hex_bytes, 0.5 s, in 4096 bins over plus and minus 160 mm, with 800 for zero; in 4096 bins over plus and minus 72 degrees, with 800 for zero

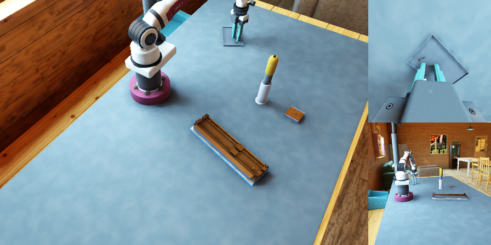R 256 931 1237, 0 100 0, -60 0 80, 22. Camera 946, 0 80 61, 100 0 0

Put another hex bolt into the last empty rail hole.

7F57F57117A87AA755DC4
